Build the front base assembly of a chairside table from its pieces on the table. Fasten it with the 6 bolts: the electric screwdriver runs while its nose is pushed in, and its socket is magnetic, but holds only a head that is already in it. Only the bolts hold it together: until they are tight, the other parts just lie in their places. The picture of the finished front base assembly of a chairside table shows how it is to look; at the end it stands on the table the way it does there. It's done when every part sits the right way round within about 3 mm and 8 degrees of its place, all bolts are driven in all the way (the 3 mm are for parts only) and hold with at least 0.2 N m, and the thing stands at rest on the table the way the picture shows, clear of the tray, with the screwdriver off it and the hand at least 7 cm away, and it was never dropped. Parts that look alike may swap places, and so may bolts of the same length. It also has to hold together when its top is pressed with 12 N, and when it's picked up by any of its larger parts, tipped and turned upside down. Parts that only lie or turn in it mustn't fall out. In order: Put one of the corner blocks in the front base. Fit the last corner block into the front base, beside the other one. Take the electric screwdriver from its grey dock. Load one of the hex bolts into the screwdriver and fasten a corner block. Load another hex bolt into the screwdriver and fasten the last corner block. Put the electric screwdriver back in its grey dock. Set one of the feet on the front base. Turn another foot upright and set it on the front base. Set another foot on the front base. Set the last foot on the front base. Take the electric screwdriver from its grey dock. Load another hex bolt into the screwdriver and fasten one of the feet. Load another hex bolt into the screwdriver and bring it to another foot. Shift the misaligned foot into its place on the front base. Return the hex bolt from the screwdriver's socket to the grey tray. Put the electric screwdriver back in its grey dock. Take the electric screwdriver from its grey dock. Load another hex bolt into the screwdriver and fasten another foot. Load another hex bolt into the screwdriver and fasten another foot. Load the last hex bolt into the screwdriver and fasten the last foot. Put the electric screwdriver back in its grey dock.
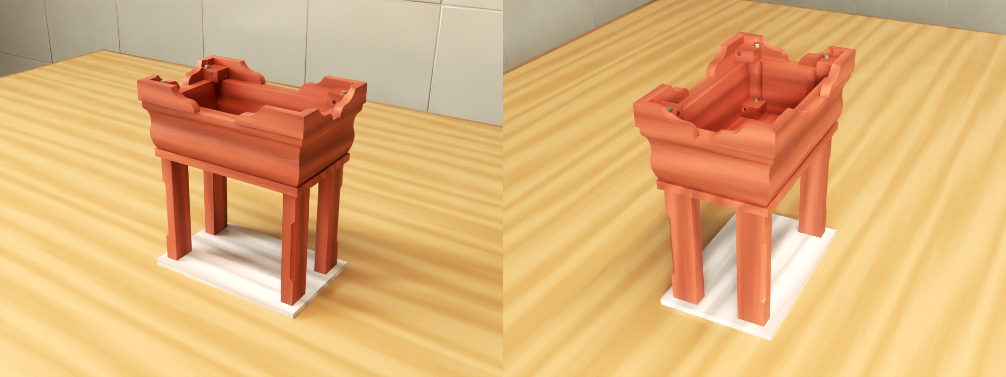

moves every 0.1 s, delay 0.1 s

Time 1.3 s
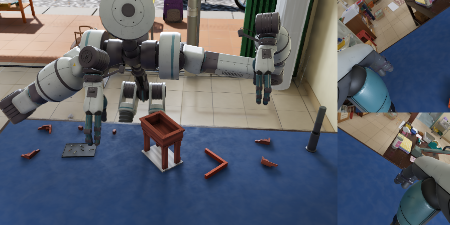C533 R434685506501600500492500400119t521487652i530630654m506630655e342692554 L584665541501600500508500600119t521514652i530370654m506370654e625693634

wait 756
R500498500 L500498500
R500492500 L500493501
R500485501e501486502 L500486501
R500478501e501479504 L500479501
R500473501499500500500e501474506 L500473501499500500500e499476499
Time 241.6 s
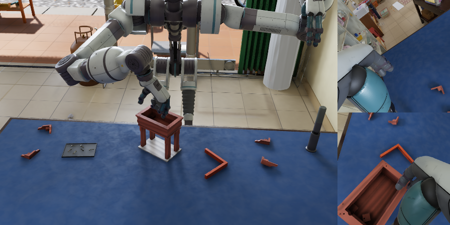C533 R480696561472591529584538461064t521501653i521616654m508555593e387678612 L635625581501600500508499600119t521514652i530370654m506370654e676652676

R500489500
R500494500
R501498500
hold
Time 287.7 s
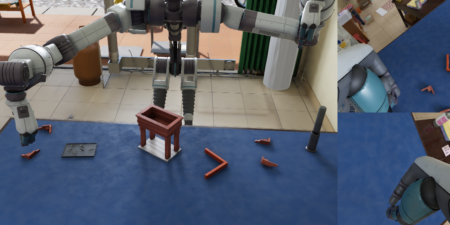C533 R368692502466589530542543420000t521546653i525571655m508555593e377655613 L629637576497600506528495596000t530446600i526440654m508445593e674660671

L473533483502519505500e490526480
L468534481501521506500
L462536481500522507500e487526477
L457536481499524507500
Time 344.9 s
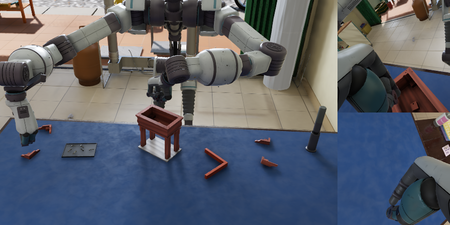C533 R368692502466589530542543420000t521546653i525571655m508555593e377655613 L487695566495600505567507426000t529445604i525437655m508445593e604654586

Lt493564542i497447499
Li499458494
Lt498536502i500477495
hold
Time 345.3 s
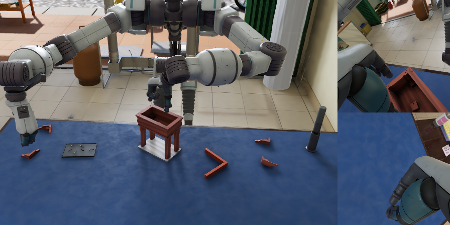C533 R368692502466589530542543420000t521546653i525571655m508555593e377655613 L487695566495600505567507426073t522505654i522377654m508445593e604654586

Lt499506498
hold
hold
Lt500501500
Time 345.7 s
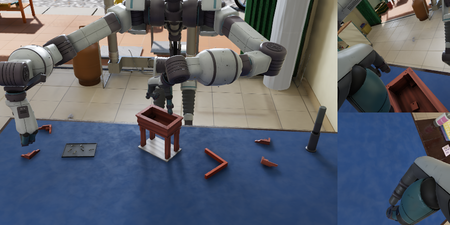C533 R368692502466589530542543420000t521546653i525571655m508555593e377655613 L487695566495600505567507426086t521514651i522370653m508445593e604654586

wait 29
Lt500497501i500501500
L500501500t500490502i500504501
L500503501500500499500t500487502i500506502
L499504501501500498500t500486501i500509502
L499504501t500489500i500510501
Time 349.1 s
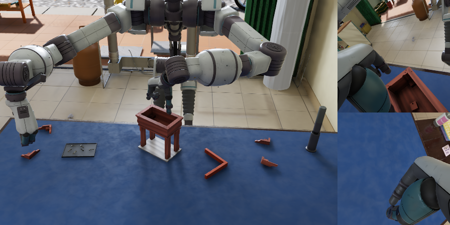C533 R368692502466589530542543420000t521546653i525571655m508555593e377655613 L487696566496600506567507426069t522501654i522377655m508445593e604654586

L499504501501500498500t500490500i500511500
L500505502501500498500t500491499i500510499
L499505502502500498500t500491496i500510500
L500505501502500498500t501490489i500510496
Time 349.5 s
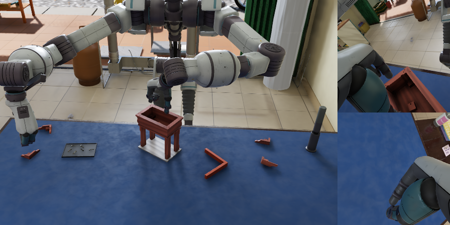C533 R368692502466589530542543420000t521546653i525571655m508555593e377655613 L487698567499600508568506427050t522488652i522391654m508445593e603654586

L500505501502500497500t502489482i500510490
L500504501501500497500t502492484i502510485
L499504501501500498500t501493491i502509485
L499504501501500498500t500493497i502509491
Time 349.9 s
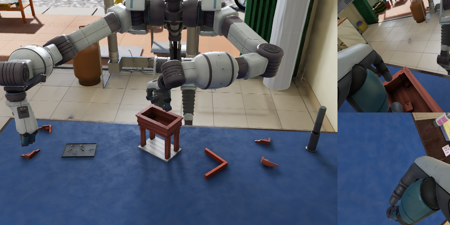C533 R368692502466589530542543420000t521546653i525571655m508555593e377655613 L487699567502600510568505427030t524476634i524406639m508445593e601655585

L500505501501500498500t500495499i502509496
L500504500501500498500t500494499i501508499
L500504500501500498500t501495500
L500503501t501501500i501505499
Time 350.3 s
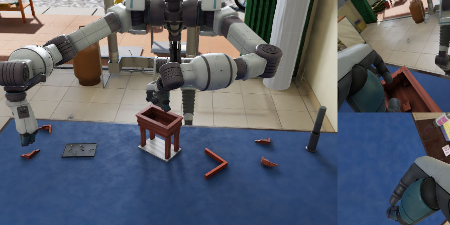C533 R368692502466589530542543420000t521546653i525571655m508555593e377655613 L487701568505599511568505427018t524469633i525416635m508445593e600655584

L499503501501500499500t501496498i502509497m500500497
L499503501501500499500t501490496i503514495m501501496
L499503501t501487496i502512495m501500496
L500503500500500499500t499502502i498492503m500500503
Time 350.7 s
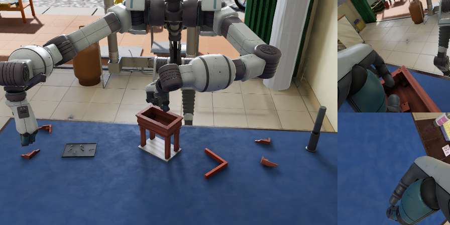C533 R368692502466589530542543420000t521546653i525571655m508555593e377655613 L487702568507599512568505427002t525460630i528429631m509446589e599656584

L500502500
Lt499507503i498489504
hold
hold
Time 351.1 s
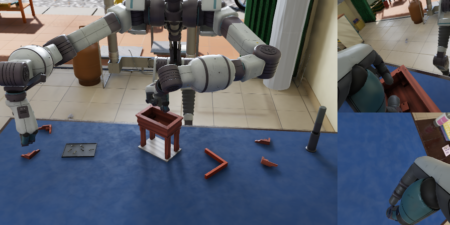C533 R368692502466589530542543420000t521546653i525571655m508555593e377655613 L487703568507599512568504427014t524466633i526417635m508446593e599656584

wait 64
L500505500e500499500
L500513500
L500520500
L500522500
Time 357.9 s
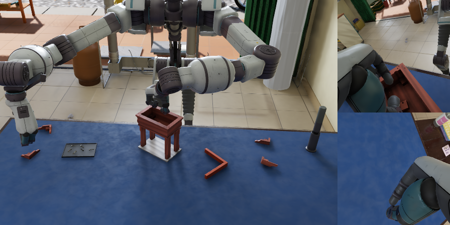C533 R368692503466589530542543420000t521546653i525571655m508555593e377655613 L487708568507599512568504427014t524466633i526417635m508446593e598657584

L500521500
L501520500e501507501
L501521500
L500521500
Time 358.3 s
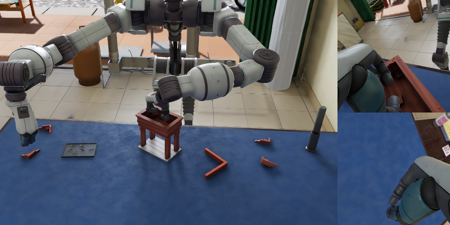C533 R368692502466589530542543420000t521546653i525571655m508555593e377655613 L487716568507599512568504427014t524466633i526417635m508446593e598661585

L500522500
L500521500
L500518500e500506502
L500514500
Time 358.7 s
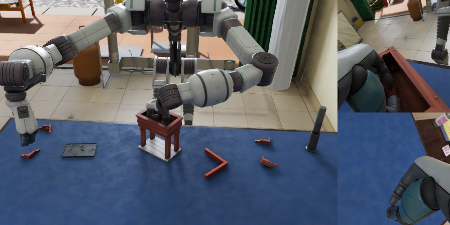C533 R368692502466589530542543420000t521546653i525571655m508555593e377655613 L487725568507599512568504427014t524466633i526417635m508446593e598666586

L500509500
hold
hold
hold
Lt500497500i500504500
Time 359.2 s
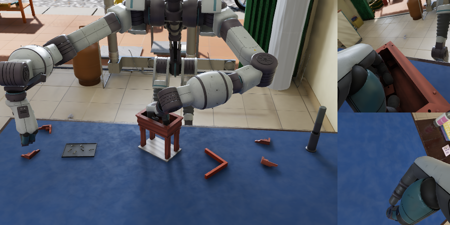C533 R368692502466589530542543420000t521546653i525571655m508555593e377655613 L487727568507599512568504427014t524466633i526417635m508446593e598666586

Lt500495500i501505500
Li501505500
Li501505500
Lt500499501i500505500
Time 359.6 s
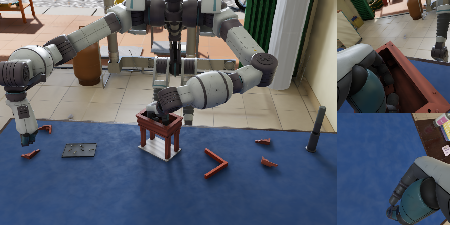C533 R368692502466589530542543420000t521546653i525571655m508555593e377655613 L487727568507599512568504427007t524462633i527423635m508446593e598666586

Lt500499501i500505500
Lt500502500i500501499
Lt500500499i500502498m500500498
Lt500498498i501503497m500501496
Lt500497499
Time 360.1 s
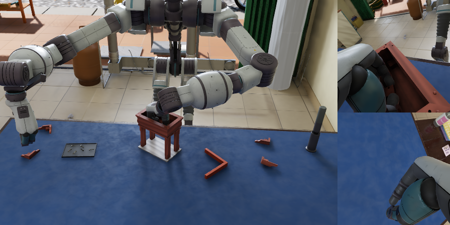C533 R368692503466589530542543420000t521546653i525571655m508555593e377655613 L487727568507599512568504427006t524462632i527425635m508446592e598666586

Lt501495499i501505499m500500496
Lm500500496
Lm500500496
Lt500495499i500505498m500500496
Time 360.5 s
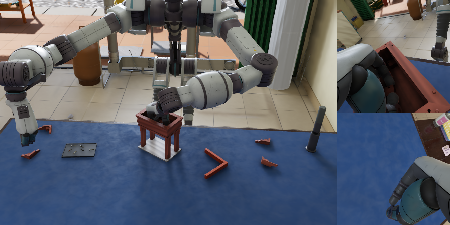C533 R368692502466589530542543420000t521546653i525571655m508555593e377655613 L487727568507599512568504427005t524461632i527426635m508446587e598666586

L500497500m500500496
L500490501i501505498m500500496
L499483500m500500496
L499478500m500499497
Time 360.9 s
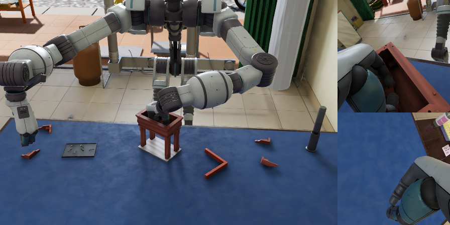C533 R368692502466589530542543420000t521546653i525571655m508555593e377655613 L487724568507599512568504427004t524461632i527426635m508446582e598665586

L499476500e502487498
L500476500m500498499
L501476500
L501476499t501495499
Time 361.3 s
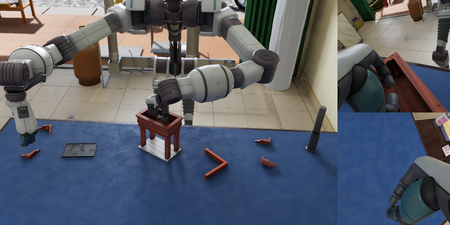C533 R368692502466589530542543420000t521546653i525571655m508555593e377655613 L487715568507599512568504427005t524461632i527426635m508444579e599660585

L501477499
L500481500e501488498
L500487500
Lt501495498
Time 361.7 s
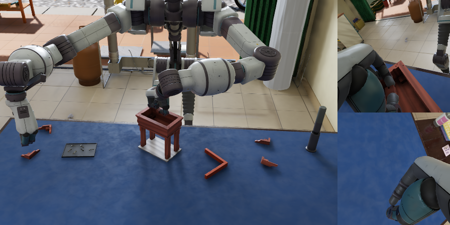C533 R368692502466589530542543420000t521546653i525571655m508555593e377655613 L487706568507599512568504427005t524461633i527426635m508444579e599656584

hold
hold
hold
hold
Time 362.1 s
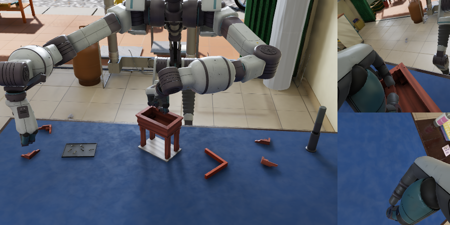C533 R368692502466589530542543420000t521546653i525571655m508555593e377655613 L487705568507599512568504427005t524461633i527426635m508444579e599656584

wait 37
Lt502495498
hold
Lt501495498
hold
hold
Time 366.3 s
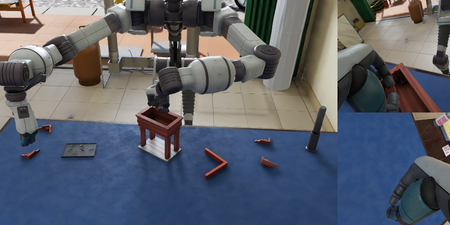C533 R368692502466589530542543420000t521546653i525571655m508555593e377655613 L487705568507599512568504427005t525461633i527426635m508444579e599656584

hold
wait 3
L503495497500499500500
L507487493
L518487485499497500500
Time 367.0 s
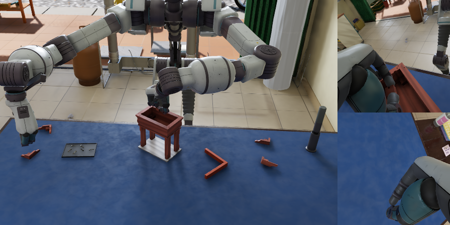C533 R368692502466589530542543420000t521546653i525571655m508555593e377655613 L488704567507599512569504427005t525461633i527426635m508444579e600655584

L530495477499495499500
L540505470499493499500e524497510
L543509468500492499500
L543511468499491499500
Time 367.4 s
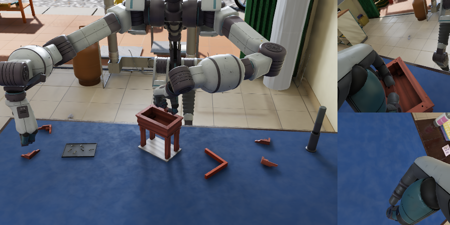C533 R368692502466589530542543420000t521546653i525571655m508555593e377655613 L500703558507599511574503432005t525461633i527426635m508444579e609654588

L543512470499490499500e524501513
L543511469499489499500
L544511468499488499500
L544513469499488499500e520502511
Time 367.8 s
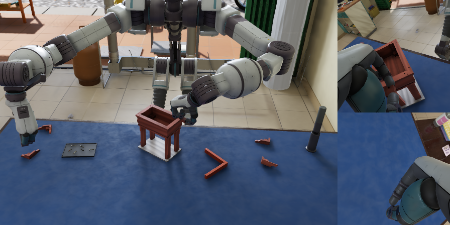C533 R368692502466589530542543420000t521546653i525571655m508555593e377655613 L518707545506599512583502444005t525461633i527426635m508444579e618655593

L543512468499488499500
L543512467499488500500
L543512467499487500500e513501509
L542516468499487500500
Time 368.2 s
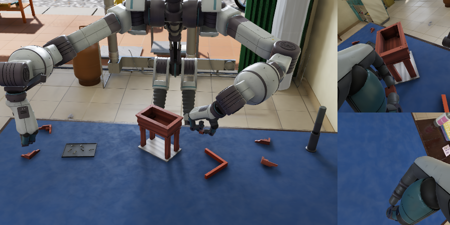C533 R368692502466589530542543420000t521546653i525571655m508555593e377655613 L535713531504599513591501459005t525461633i527426635m508444579e624656597

L540521470499487500500
L537530472500488501500
L533536474500489501500e502512504
L527542478500489501500
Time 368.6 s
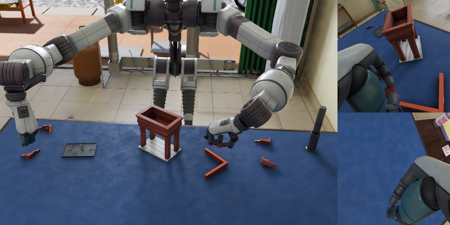C533 R368692503466589530542543420000t521546653i525571655m508555593e377655613 L551722519500599514597503476005t525461633i527426635m508444579e626661599

L522546482499490500500
L519548485499491500500
L517547487499492501500e492519501
L514543489500494501500
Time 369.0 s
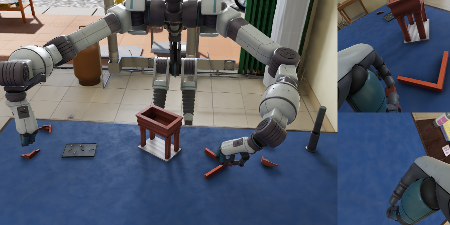C533 R368692502466589530542543420000t521546653i525571655m508555593e377655613 L560740512498599514599504490005t525461633i527426635m508444579e623669599

L511537491499495500500
L507532495499497500500
L504525497
L500516499
